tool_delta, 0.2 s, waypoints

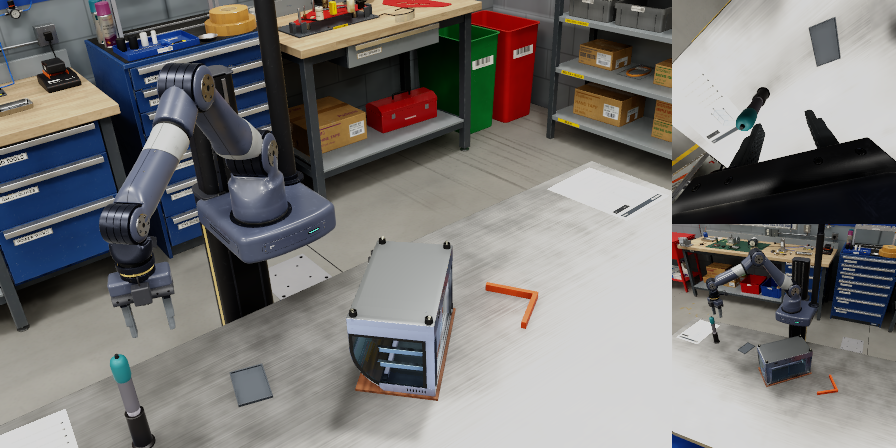R -421 806 1067, 1 100 -2, 97 0 26, 60. Base. Camera 1088, -4 50 87, 100 9 0

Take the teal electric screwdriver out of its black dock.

R496455499501501501500 B500500500
